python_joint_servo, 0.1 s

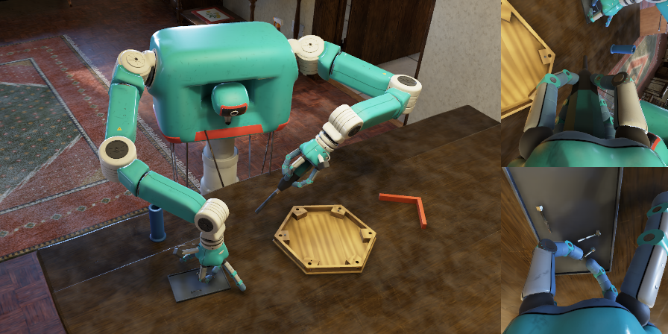R joints 66 30 -72 69 -107 78 97, 528 -154 4, 0 0 -100, -69 72 0, 11, tips 0 -12 111, 96 0 109, 0 12 111, -96 0 109. L joints 66 57 -57 112 -77 60 1, 420 94 214, -3 -64 -77, 49 -68 54, 26, tips 0 20 121, 19 0 122, 0 -20 122, -20 0 122. Torso joints 427. Base. Camera 1527 -386 1104, -77 25 -58, 28 96 4
right.servo_j([1.154, 0.523, -1.255, 1.199, -1.861, 1.361, 1.698])
right.gripper.move(0.011)
right.move_thumb(0.000, -0.012, 0.111)
right.move_index(0.096, 0.000, 0.109)
right.move_middle(0.000, 0.012, 0.111)
right.move_ring(-0.096, 0.000, 0.109)
left.servo_j([1.146, 1.003, -0.999, 1.959, -1.340, 1.048, 0.011])
left.gripper.move(0.026)
left.move_thumb(0.000, 0.020, 0.121)
left.move_index(0.019, 0.000, 0.122)
left.move_middle(0.000, -0.020, 0.122)
left.move_ring(-0.020, 0.000, 0.122)
torso.move(0.427)
base.move(0.000, 0.000, 0.000)

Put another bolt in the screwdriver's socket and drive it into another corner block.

right.servo_j([1.155, 0.524, -1.255, 1.201, -1.861, 1.361, 1.699])
right.gripper.move(0.012)
right.move_thumb(0.000, -0.013, 0.111)
right.move_index(0.096, 0.000, 0.108)
right.move_ring(-0.096, 0.000, 0.108)
left.servo_j([1.186, 0.905, -1.026, 1.919, -1.393, 0.994, 0.190])
left.gripper.move(0.011)
left.move_thumb(0.000, -0.009, 0.101)
left.move_index(-0.021, -0.003, 0.088)
left.move_middle(0.000, 0.021, 0.087)
left.move_ring(0.021, -0.003, 0.088)
